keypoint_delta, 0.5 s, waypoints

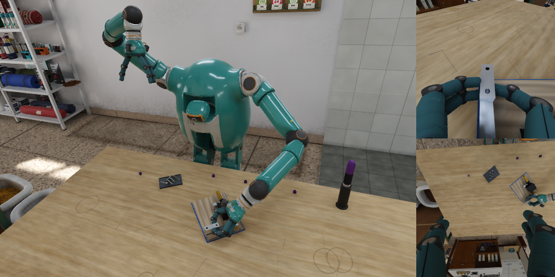R -322 364 1085, -10 96 -24, 92 0 -38, 126, tips 0 -75 146, 12 74 147, -12 74 147. L -53 859 718, -76 62 -20, -27 -1 96, 16, tips 0 19 129, 12 -14 131, -12 -14 130. Base. Camera 906, -5 53 85, 100 9 0

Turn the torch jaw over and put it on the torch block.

R500500500 L502500499504501487496500515t500494497i500505498m500506497
